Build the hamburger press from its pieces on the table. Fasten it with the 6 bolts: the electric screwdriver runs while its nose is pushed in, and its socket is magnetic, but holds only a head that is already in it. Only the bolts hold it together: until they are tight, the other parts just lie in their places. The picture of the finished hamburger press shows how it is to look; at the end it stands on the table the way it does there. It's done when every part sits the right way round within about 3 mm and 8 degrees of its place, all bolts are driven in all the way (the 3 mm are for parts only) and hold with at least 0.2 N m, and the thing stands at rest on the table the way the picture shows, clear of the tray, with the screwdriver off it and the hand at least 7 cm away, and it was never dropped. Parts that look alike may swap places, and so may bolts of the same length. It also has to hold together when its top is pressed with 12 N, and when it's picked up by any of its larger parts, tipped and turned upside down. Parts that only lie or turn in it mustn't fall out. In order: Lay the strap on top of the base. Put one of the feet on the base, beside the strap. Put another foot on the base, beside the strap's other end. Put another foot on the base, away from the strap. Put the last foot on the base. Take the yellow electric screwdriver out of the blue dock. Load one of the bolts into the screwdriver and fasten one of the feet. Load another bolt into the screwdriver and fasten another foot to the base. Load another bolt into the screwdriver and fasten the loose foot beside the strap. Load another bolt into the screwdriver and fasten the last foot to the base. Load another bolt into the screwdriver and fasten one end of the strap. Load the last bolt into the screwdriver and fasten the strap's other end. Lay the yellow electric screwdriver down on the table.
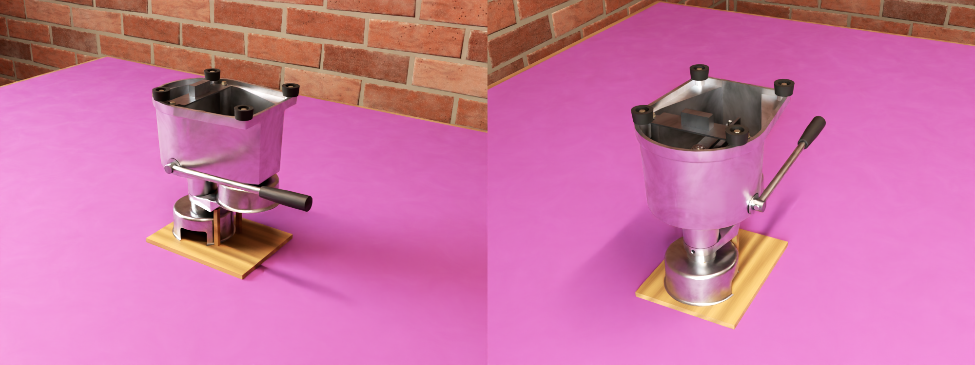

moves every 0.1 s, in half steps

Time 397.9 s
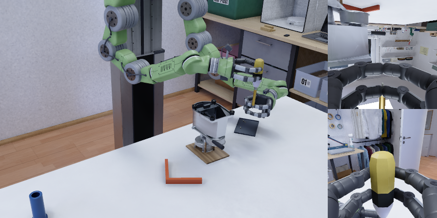C527 R588622572599507485485501401026t519479645i518521646m482521646r482479645e471646629 L588665572437505423577500437000t518506629i518495629m482493630r482507630e570656670

R497498495499488498500
hold
hold
hold
hold
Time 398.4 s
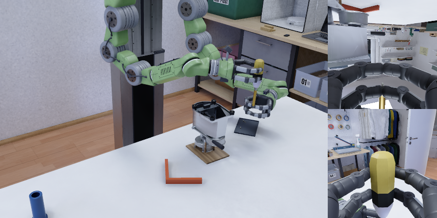C527 R588622571599506490490500401026t519479645i518521646m482521646r482479645e472646627 L588665572437505423577500437000t518506629i518495629m482493630r482507630e569656670

hold
hold
R498498501
hold
hold
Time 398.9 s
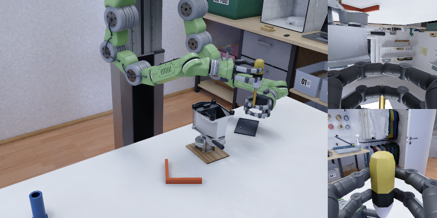C527 R588622571599506490490500401026t519479645i518521646m482521646r482479645e472646627 L588665572437505423577501437000t518506629i518495629m482493630r482507630e570656670

hold
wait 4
Lt500497498i500505497m500506495r500494496
Lt500498499i500504498m500505497r500495497
L498500501i500503499m500504497r500496498
L498502501t500499499i500502499m500503498r500497498
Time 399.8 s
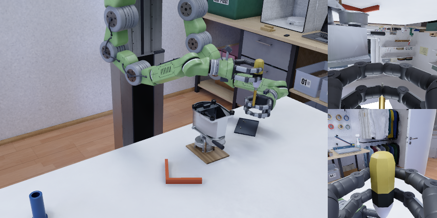C527 R588622571599506490490500401026t518479645i518521645m482521646r482479645e472646627 L588665572437505423577500437000t518506630i518494629m482493630r482507629e570656670

L498506501t500499499r500498499
L498514501i500501499m500502498
L496522502
L496524502
L496522502m500502499
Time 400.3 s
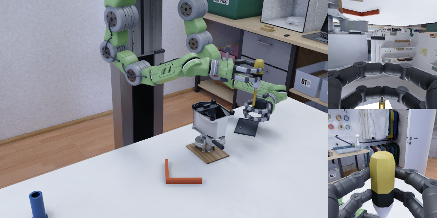C527 R588622571599506490490500401026t518479645i518521646m482521646r482479645e472646627 L588670572437505423577501437000t518507629i518494629m482494629r482506629e570656670

Lt500499500
Lr500499500
hold
hold
hold
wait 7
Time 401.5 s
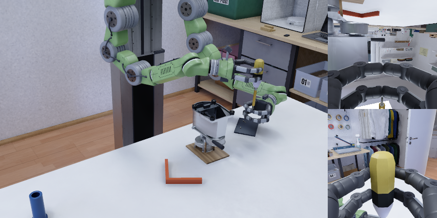C527 R588622571599506490490500401026t518479645i518521646m482521646r482479645e472646627 L588671572437505423577501437000t518507630i518494629m482494629r482506629e570656670

hold
hold
hold
hold
hold
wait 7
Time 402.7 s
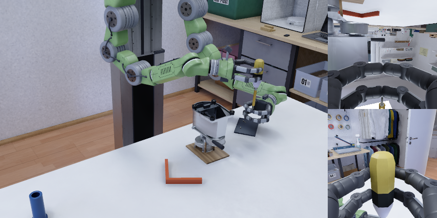C527 R588622571599506490490500401026t518479645i518521646m482521646r482479645e472646627 L588671572437505423577500437000t518507630i518494629m482494629r482506629e570656670

R496496502 L499498503501500502500i500501500m500501500
R495490498 L502500504504496505500t500503500i500497500m500496500r500504500
R488482492 L503502507510492511500t500509501i500490501m500490501r500510501
R473476484 L505506511518484520500t500513502i500487501m500487501r500513501
R456470472 L510508513524478528500t500510501m500489501r500511501
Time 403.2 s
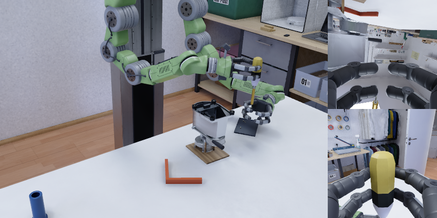C527 R584619569599506490490501401026t518479645i518521646m482521646r482479645e472645626 L590672573443506418581515444017t518517631i518484630m482484630r482515630e568658672

R440468462 L512510516528474536500t500505500
R428468454499498498500e484486483 L516510519529470539500
R420474451 L516510519531468543500e460518538
R416476451e479490483 L518510520531468543500
R413486454 L518510520529468544500e464520532
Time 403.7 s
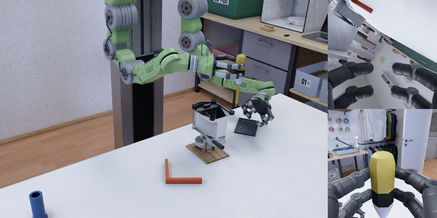C527 R565612556599506490490500400026t518479645i518521646m482521646r482479645e467643622 L595675577464513408578557477024t518520631i518480631m482480630r482520631e558662682

R414486456e478490486 L520504519529466544500
R415504460 L518512520529468544500e468512526
R422502465e481494491 L520504519528468542500
R439520473501502502500 L517514518529466544500e477506517
R458512482e488496499 L518506516529466544500
